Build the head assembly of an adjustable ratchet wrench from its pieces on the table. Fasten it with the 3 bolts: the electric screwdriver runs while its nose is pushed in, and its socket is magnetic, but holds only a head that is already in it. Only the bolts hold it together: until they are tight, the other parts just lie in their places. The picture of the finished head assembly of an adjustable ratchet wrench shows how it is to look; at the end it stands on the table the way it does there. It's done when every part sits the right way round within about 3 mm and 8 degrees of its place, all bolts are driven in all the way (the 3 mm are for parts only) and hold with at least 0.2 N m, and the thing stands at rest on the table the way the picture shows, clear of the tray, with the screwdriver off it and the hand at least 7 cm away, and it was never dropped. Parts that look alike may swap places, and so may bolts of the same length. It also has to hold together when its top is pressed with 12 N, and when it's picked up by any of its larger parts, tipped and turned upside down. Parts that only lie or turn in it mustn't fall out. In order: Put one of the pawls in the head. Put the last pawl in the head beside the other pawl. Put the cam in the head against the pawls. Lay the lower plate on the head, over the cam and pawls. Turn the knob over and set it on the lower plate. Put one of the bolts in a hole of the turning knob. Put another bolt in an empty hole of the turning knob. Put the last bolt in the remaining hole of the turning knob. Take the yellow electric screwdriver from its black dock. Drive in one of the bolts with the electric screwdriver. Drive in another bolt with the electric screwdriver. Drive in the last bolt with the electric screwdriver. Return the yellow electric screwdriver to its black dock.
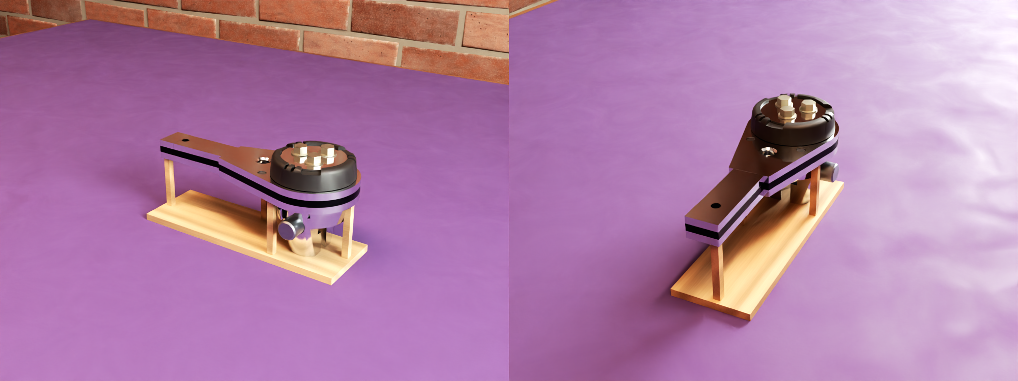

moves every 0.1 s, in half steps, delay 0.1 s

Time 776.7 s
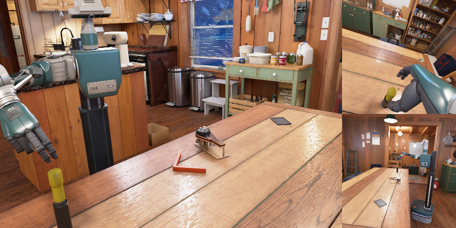C518 R419574412528594519557499418070t515505625i524589626m506589625r490541566l479539559e335548480

hold
hold
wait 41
Rt500498500i500502500m500502500
R504502504500500494500
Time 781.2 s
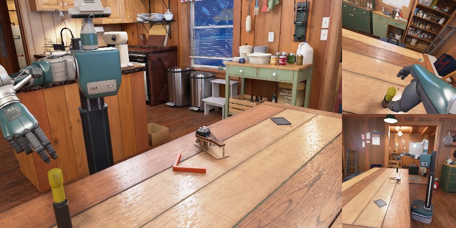C518 R419574412528594519557499418071t515504625i524589626m506590625r490541566l479539559e335548480

R511508506503500489500
R521522508506498480500
R531532509506498472500
R527544508506500475500
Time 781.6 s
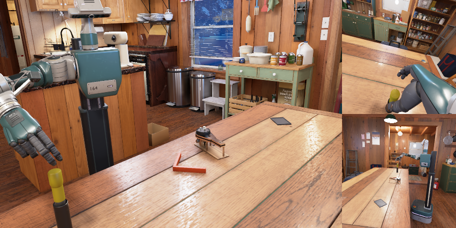C518 R423578413541589522558494419073t515503625i524591626m506591625r490541566l479539559e334552481

R517552503505500482500
R510558502502500490500
R504562504
R503560506
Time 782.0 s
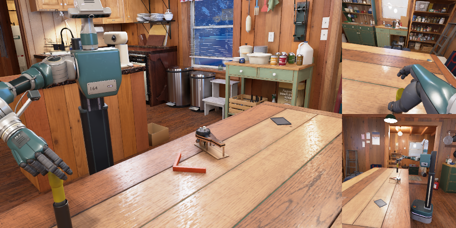C518 R426590413548584524557491418073t515503625i524591626m506591625r490541566l479539559e334559483

R501554507
R503542509
R505528509e501508501
R505520509
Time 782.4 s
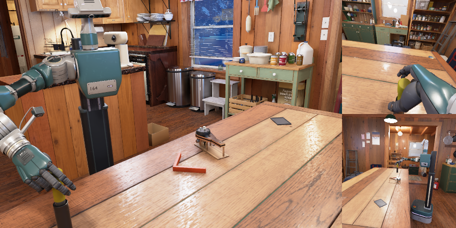C518 R426600414548584524557491418073t515503625i524591626m506591625r490541565l479539559e334563484

R506516506
R506516506r501499501
R506510506r501499502
hold
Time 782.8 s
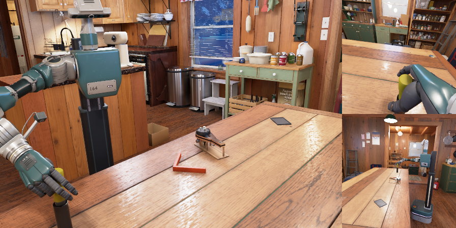C518 R427603414548584524557491418073t515503625i524591626m506591625r490540566l479539559e335564484

R503500506
Rt500503500i500496500m500495500
hold
Ri500496500m500495500r499500500
Rt500503500i500496500m500495500
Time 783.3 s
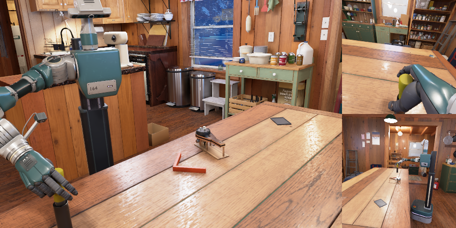C518 R427603414548584524557491418067t515505625i524587626m506587625r490540566l479539559e335564484

Ri500496500m500495500
Rt500503500i500496500m500495500
Rt500503500i500495500m500495500
Ri500495500m500495500
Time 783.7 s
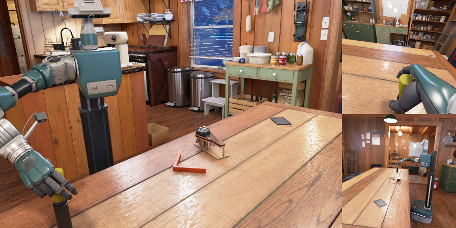C518 R427603414548584524557491418058t515508625i524582626m506581625r490540565l479539559e335564484

Rt500503500i500495500m500495500
Rt500503500i500495500m500495500
Rt500503500i500495500m500495500
Rt500504500i500495500m500495500
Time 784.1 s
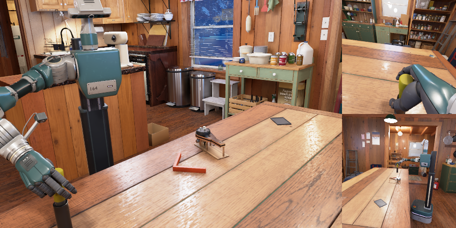C518 R427603414548584524557491418048t515512625i524576626m506574625r490540565l479539559e335564484

Rt500504500i500494500m500495500
Rt500505500i500494500m500495500
Rt500505500i500494500m500495500
Rt500506500i500494500m500495500
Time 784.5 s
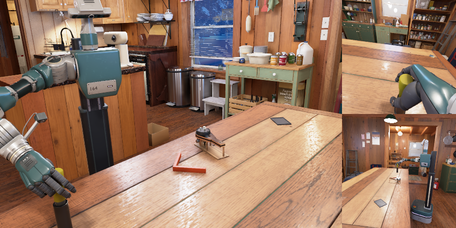C518 R427603414548584524557491418036t515517625i524568626m506568625r490540565l479539559e335564484

Rt500506500i500494500m500495500
Rt500506500i500494500m500495500
Rt500506500i500494500m500495500
Rt500507500i500494500m500495500
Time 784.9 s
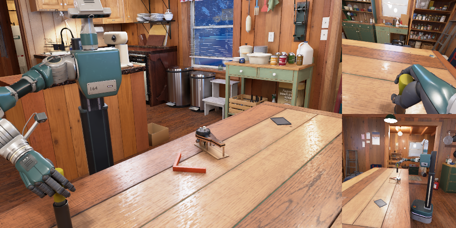C518 R427603414548584524557491418023t515524625i524561626m506562625r490540565l479539559e335564484

Rt500507500i500494500m500495500
Rt499507500i500494500m500495500
Rt499507500i500494500m500495500
Rt500502500i500495500m500495500
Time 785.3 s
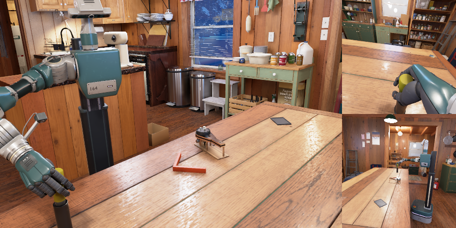C518 R427603414548584524557491418009t515531625i524554626m506556626r490540565l479539559e335564484

Rt500503499i500497499m500497500
Rt501515495i498492497m500496497r500500499l500500499
Rt503529489i496485493m499491494r500501498l500500498
Rt505538483i494481490m499486491r501500497l501500497
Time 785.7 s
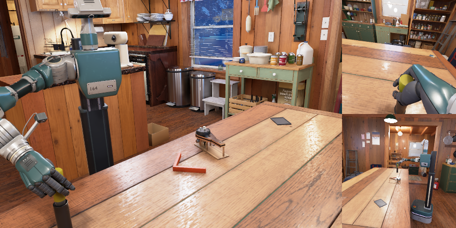C518 R427603414548584524557491418003t515534624i524552626m506551624r489540564l479539558e335564484

Rt504534485m499488493r501500497
Ri495486492m500488493r500501497l501501497
Rt503529487i497493496m500487492
Ri497491496r500501497l500500498
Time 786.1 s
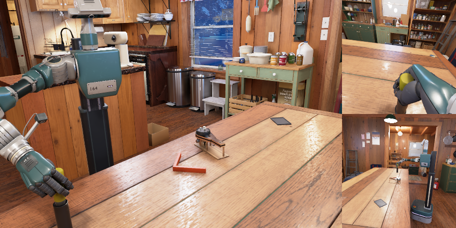C518 R427603415549584524557491418000t515539622i522547623m504551624r490542561l479540555e335564484

Ri498490495l500500498
Rt503527488l500500498
Rr500501497l500501498
Ri495493496
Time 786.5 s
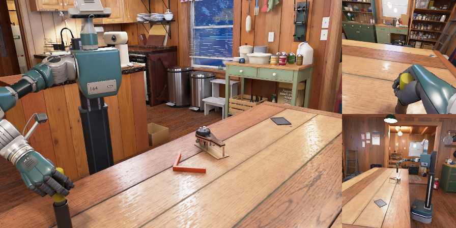C518 R427604415548584524557491418000t515539622i525545623m505550623r490543559l479540553e334564484

Rl500501499
Ri495492496r500500498l500501499
Rt503526488i497490495
Ri498488494l500501499
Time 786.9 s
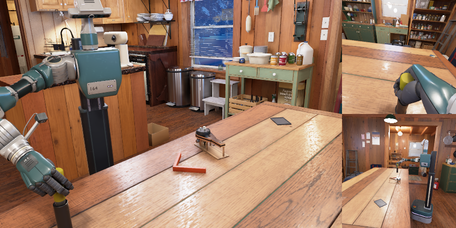C518 R427603415549584524557491418000t515540622i521548624m505550623r490544557l479541551e335564484

hold
Ri497490495m500487491
Ri500488494
Rm500487492
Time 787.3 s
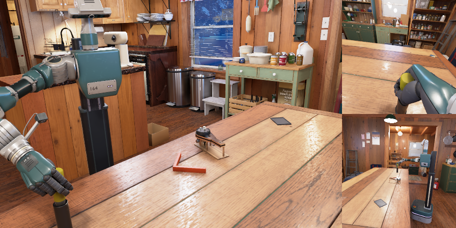C518 R427603415549584524557491418000t514540622i521547623m505550623r490544557l478542551e335564484

hold
hold
Ri500487494
Rt503525489
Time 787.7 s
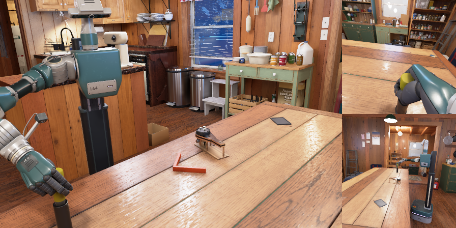C518 R427603415549584524557491418000t514540622i520548623m505550623r490544557l478542551e335564484

hold
Ri498489495
Ri498490495
hold
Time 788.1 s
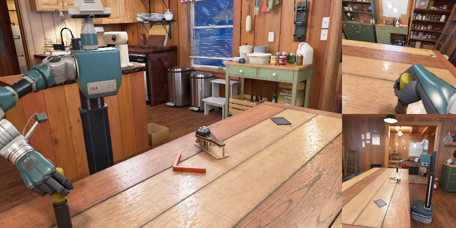C518 R427603415548584525557491418000t514540622i522547624m505550623r490544557l478542551e335564484

hold
Ri497493497
Rt502525489
hold
Ri496491495m500487491
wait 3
Rm500486491
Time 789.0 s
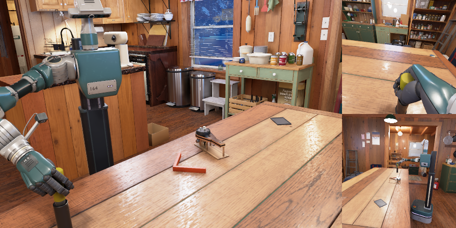C518 R427603415549584525557491418000t514540622i523547623m505550623r490544556l478542551e335564484

hold
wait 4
R500496500
R500492500
R501488501
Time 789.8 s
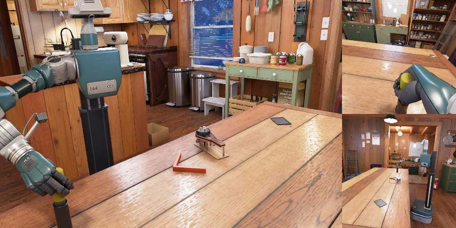C518 R427603415549584525557491418000t514540622i523547623m505549623r490544556l478542551e335564484

R500474500t501524490
R499462501
R498448504t501524489
R500438503
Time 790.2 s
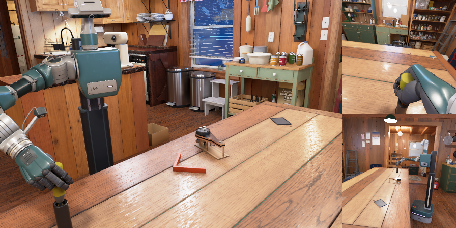C518 R428597415549584525557491418000t514541622i523547623m505549623r490544556l478542551e334562483

R501434501
R500432500
R500432500e503470492
R500432500
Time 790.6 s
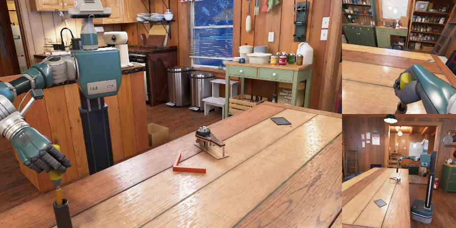C518 R428583414549584525557491418000t514541622i523547623m505549623r490544556l478542551e334557482

R501436507499504501500
R501444518499508501500
R502458542500514500500t502524489i497490495m500491495
R505470564500520500500
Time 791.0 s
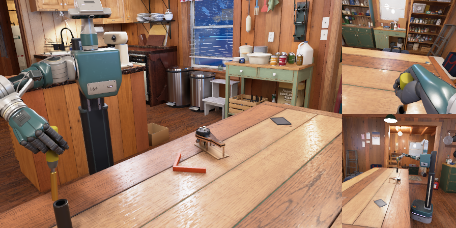C518 R428572418550584522552491415000t514541622i523547623m505548622r490544556l478542551e331552483

R506484582501528499500i496490496
R507494592503536497500i496492497m502490494
R507500601504538496500
R510504606506540497500i498486493
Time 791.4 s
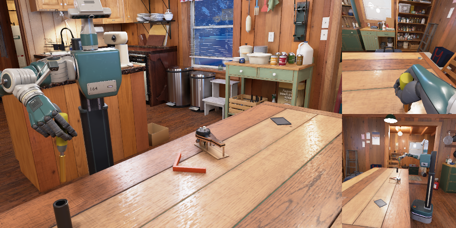C518 R429570436556582510529492405000t514541622i524547624m504548622r490544555l478542550e321550489

R511512602503538497500i496489494m501490493
R513518592503534497500i496491495e500504500
R508522572503526497500i497490495m500491494
R506522552503520497500i498488494
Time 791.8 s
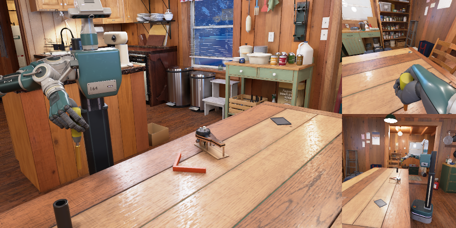C518 R432574455559581497505493400000t513541622i521547623m506548622r490544556l478542551e320551490

R505522531501512499500
R505516517t502525489i499486494
R503510509501502501500
Rt502526488
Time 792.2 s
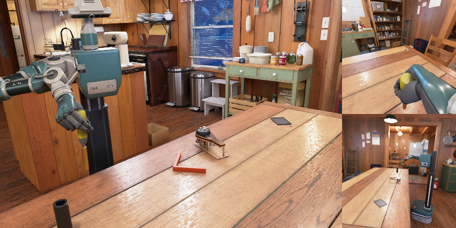C518 R432578459560580494499494400000t514540622i521547624m507547622r490544556l478542551e322553489

hold
Rt501526488
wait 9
Rt500526489
hold
hold
Rt500526488
